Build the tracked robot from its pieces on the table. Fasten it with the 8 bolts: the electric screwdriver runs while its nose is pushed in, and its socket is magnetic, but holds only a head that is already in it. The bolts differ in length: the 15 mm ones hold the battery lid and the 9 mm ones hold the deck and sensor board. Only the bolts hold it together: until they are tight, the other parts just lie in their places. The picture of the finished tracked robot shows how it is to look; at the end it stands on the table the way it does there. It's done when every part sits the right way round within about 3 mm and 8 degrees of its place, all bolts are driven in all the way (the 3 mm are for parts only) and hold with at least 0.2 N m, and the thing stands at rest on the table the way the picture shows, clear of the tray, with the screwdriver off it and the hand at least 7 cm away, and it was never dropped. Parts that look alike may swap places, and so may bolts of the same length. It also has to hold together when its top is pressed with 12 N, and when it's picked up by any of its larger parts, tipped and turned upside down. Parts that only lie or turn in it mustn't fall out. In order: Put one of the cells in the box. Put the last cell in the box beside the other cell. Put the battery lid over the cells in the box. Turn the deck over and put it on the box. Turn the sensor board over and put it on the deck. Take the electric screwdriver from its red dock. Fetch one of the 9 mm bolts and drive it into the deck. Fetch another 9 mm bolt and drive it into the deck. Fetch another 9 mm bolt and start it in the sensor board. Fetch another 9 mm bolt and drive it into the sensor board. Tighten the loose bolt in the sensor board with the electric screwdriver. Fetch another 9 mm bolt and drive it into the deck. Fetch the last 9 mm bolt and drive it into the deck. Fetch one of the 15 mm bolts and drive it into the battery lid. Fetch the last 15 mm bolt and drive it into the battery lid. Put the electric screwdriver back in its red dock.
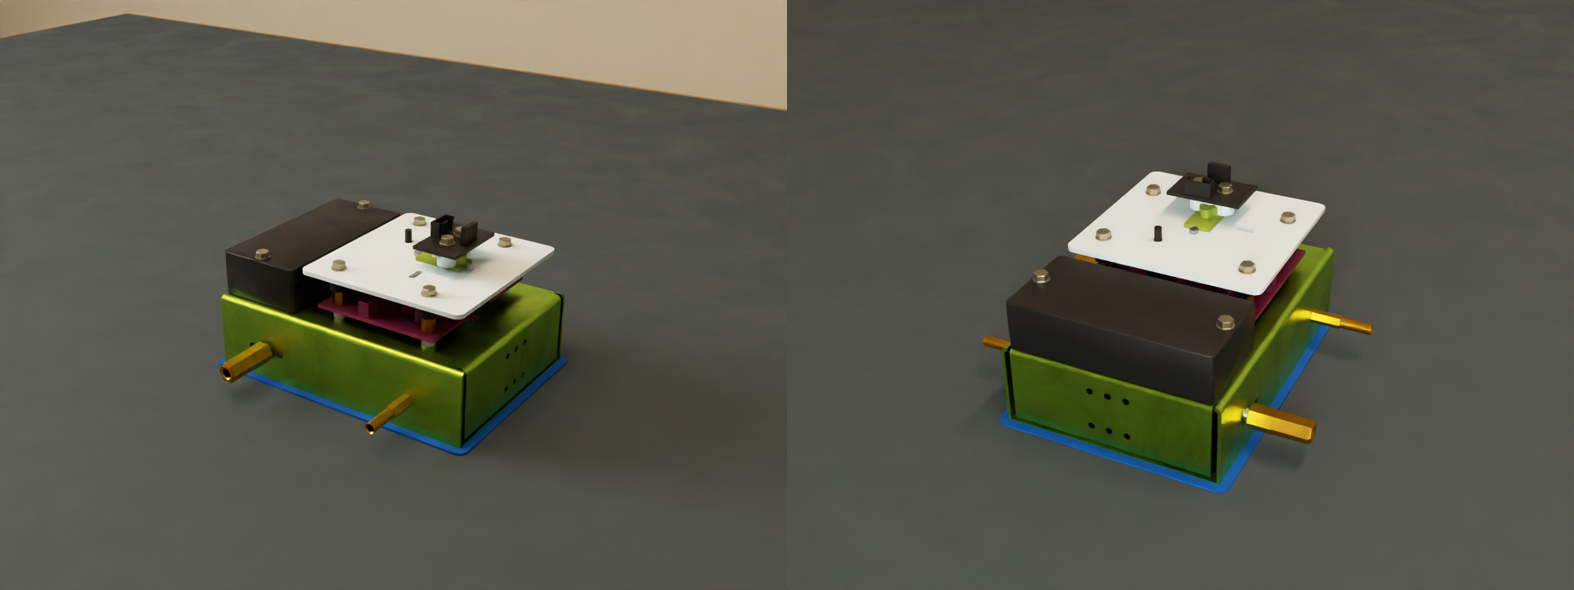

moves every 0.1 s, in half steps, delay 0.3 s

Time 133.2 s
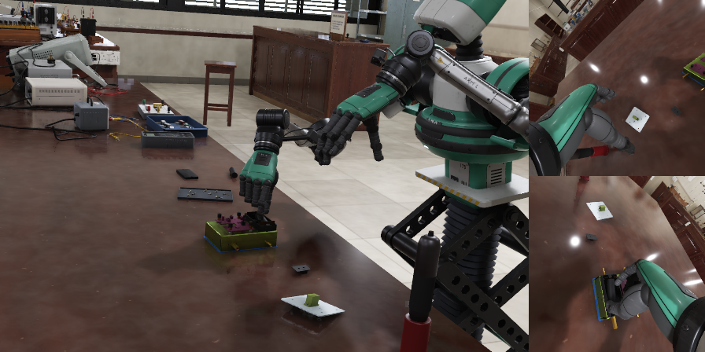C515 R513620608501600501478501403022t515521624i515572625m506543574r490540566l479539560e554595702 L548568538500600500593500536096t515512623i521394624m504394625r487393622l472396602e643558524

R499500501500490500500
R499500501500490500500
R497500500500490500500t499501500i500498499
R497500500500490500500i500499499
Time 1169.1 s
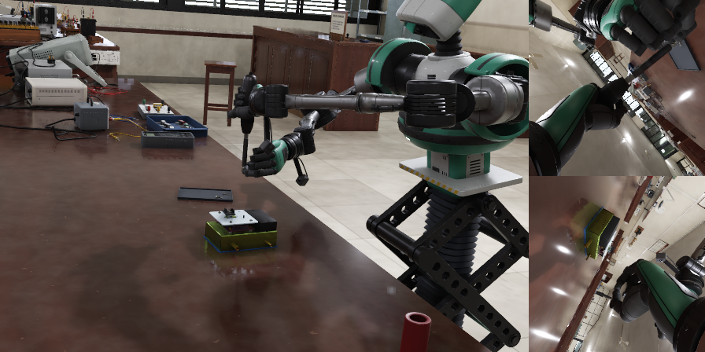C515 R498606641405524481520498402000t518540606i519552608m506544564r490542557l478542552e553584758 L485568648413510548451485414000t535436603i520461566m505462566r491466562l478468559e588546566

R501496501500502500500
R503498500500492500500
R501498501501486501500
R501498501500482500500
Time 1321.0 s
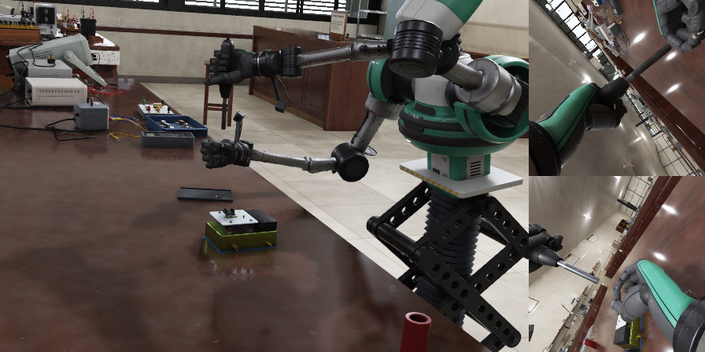C515 R484593654526476407404500473000t517540607i519553608m507544568r490541559l479540554e576613728 L469550650405510472527486405000t535436603i520461566m505462566r491466562l477468559e581519584

Lr498492493
hold
hold
hold
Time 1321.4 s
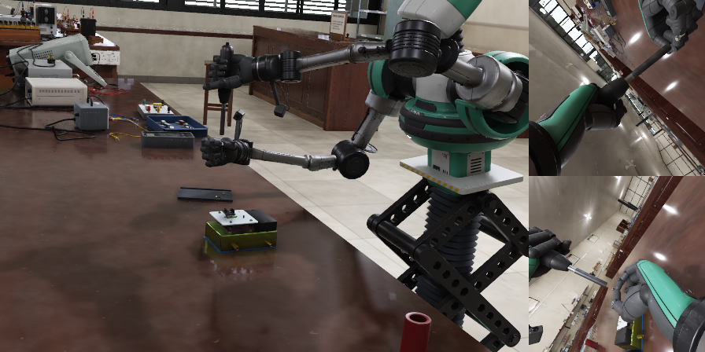C515 R485593654526476407404500473000t517540607i519553608m507544568r490541559l479540554e577614728 L470553650405510472527485405000t535436603i520461566m505462566r491466562l478468559e580522584

hold
Lr499492493
hold
hold
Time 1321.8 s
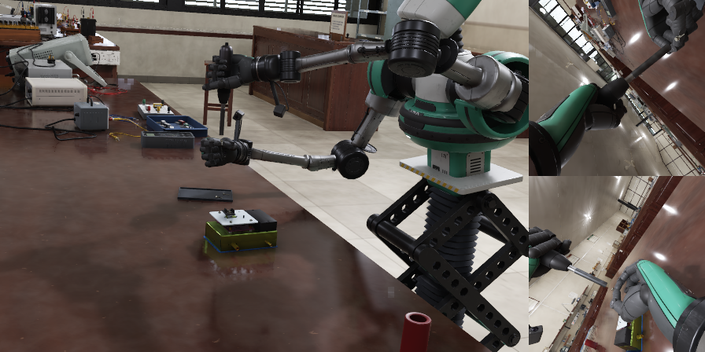C515 R485594654526476407404500473000t518540607i519553608m507544568r490541559l479540554e577614728 L470553650405510472527485405000t535436603i520461566m505462566r490466562l478468559e580522584

hold
hold
hold
Lr500492493
hold
Li501494491
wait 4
Li500494492
Lr499492493
hold
Ll500490489
Ri500498499
hold
Lr498492493
Rt500502499
hold
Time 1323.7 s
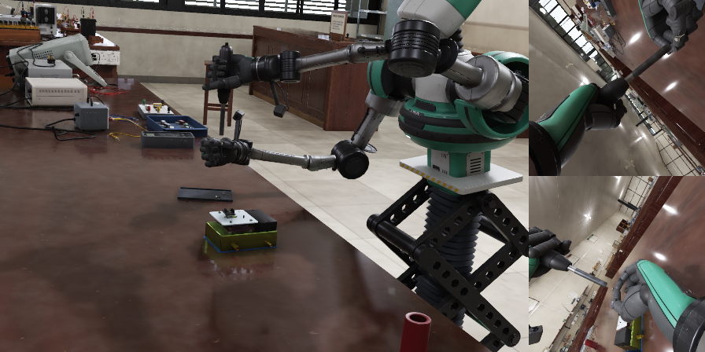C515 R485594654526476407404500473000t518540607i519553608m507544568r490541559l479540554e577614728 L469553650405510472527485405000t535436603i520461566m505462566r491466562l478468559e580522584

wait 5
Li500494492r499492492
Lm500493493
hold
Lr500492493
hold
hold
Lm500492494
hold
Lr499492493
Ll499491489
hold
hold
Rt499502499
hold
hold
hold
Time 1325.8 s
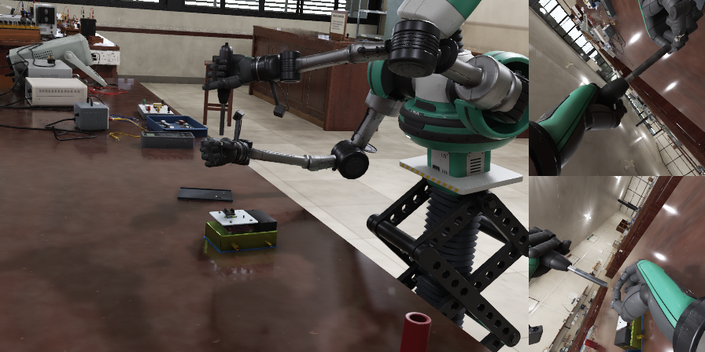C515 R485594654526476407404500473000t518540606i519553608m507544568r490541559l479540554e577614728 L469553650405510472527485405000t535436603i520461566m506462566r491466562l478468559e580522584

Lr498492493
hold
hold
hold
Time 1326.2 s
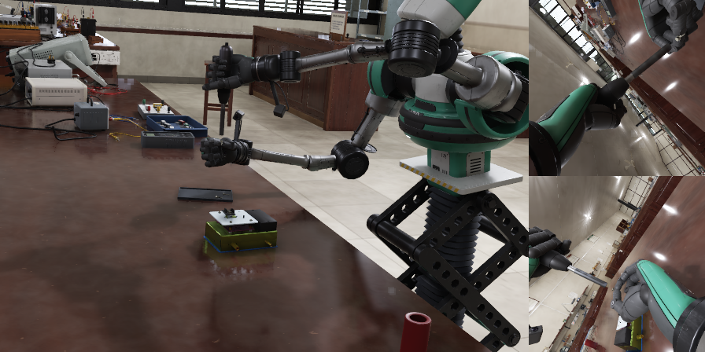C515 R485594654526476407404500473000t517540606i519553608m507544568r490541559l479540554e577614728 L469553650405510472527485405000t535436603i520461566m505462566r491466562l478468559e580522584

Ll500491488
Lr499492493
Rt500502499
hold
hold
Lm499492494
hold
Lr500492493
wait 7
Lr499492493
Lm500492493
hold
hold
hold
hold
hold
Lm500492494
Li501494493r498492493
hold
hold
hold
hold
hold
hold
Lr499492493
Li500494492
hold
hold
Ll501490489
Lr500492492
hold
hold
Rt501502499
Ll499491489
Lr499492493
Rt500502499
hold
hold
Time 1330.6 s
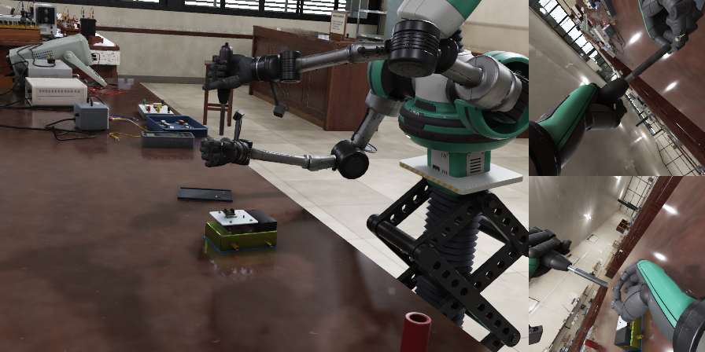C515 R485594654526476407404500473000t518540606i519553608m507544568r490541559l479540554e577614728 L469553650405510472527485405000t535436603i520461566m506462566r491466562l478467559e580522584

Ri501497498
hold
hold
Lr498492493
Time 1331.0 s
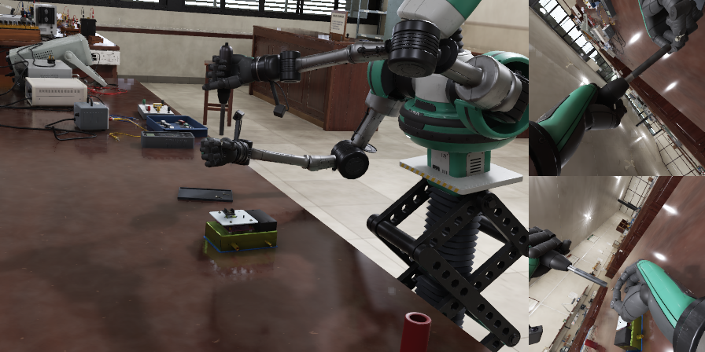C515 R485594654526476407404500473000t518540606i519553608m507544568r490541559l479540554e577614728 L469553650405510472527485405000t535436603i520461566m506462566r491466562l478468559e580522584

hold
hold
hold
hold
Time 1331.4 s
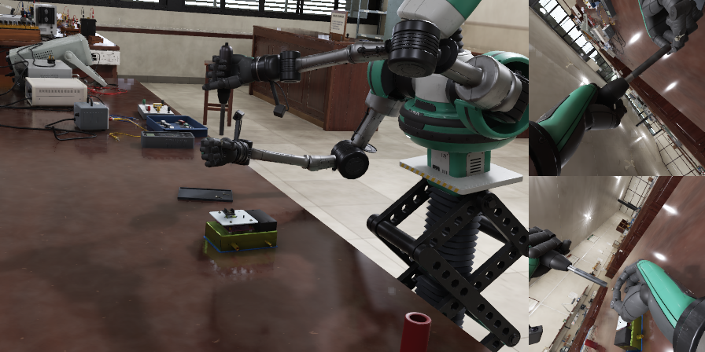C515 R485594654526476407404500473000t518540606i519553608m507544568r490541559l479540554e577614728 L469553650405510472527485405000t535436603i520461566m505462566r490466562l477468559e580522584

hold
hold
Li500494492
Lr499492492
Lm499493493
hold
hold
Lr500492493
hold
hold
hold
hold
Lm500492494
hold
hold
Lr499492493
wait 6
Lr498492492
hold
Ll499491488
hold
hold
hold
Lr499492493
hold
R500498500500498500500t500503498m500500499
R500498500500492500500t501503498i501496497m500500498r500500499l500501499 Lm500493493
R499496499500486500500t501504498r500501498 Lr500492493
R499496499500482500500i500496497m500501498l500501498
R499496499500480500500
R500496500500482500500
R500494500500486500500m500500499
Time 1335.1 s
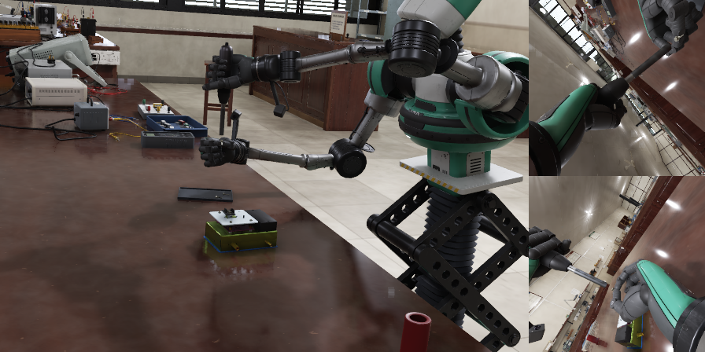C515 R485593654531476408405500468000t518540606i520553608m507544566r490542559l478541553e574613728 L470553650405510472527485405000t535436603i520461566m505462566r490466562l477468559e580522584

Rr500500499
Lm500492494l500491489
hold
hold
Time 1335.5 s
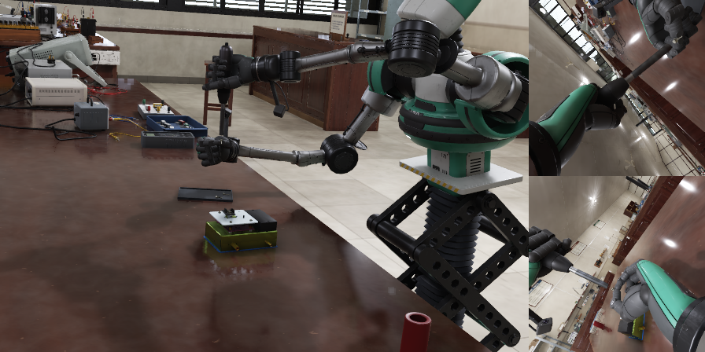C515 R485592654543475413410500455000t518540606i519553608m507545565r490542558l478541552e568609727 L469553650405510472527485405000t535436603i520461566m506462566r491466562l478468559e580522584

Lr499492493
hold
Li501494492
hold
hold
hold
Lr498492492
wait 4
Rt500503499 Lr499492493
hold
hold
Li500494491
hold
